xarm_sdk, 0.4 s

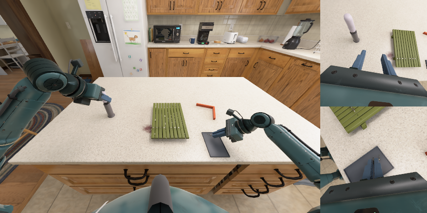R 468 -297 43, 26 55 -80, 91 -41 1, 6. L 491 246 262, 64 -11 -76, -17 -98 0, 45. Base. Head 0 39. Camera 115 0 523, 78 0 -63, 0 -100 0
right.set_servo_cartesian([468.0, -296.7, 43.2, 179.0, -37.2, 66.2])
right.set_gripper_position(48)
left.set_servo_cartesian([490.7, 246.1, 261.8, -179.7, -40.2, -10.2])
left.set_gripper_position(348)
base.move(0.0, 0.0, 0.0)
head.move(0.1, 38.9)

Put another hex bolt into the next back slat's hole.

right.set_servo_cartesian([473.0, -275.2, 76.8, 168.0, -30.7, 86.8])
right.set_gripper_position(36)
left.set_servo_cartesian([490.5, 246.0, 262.0, -179.7, -40.2, -10.2])
base.move(0.0, 0.1, 0.0)
head.move(-0.1, 38.9)
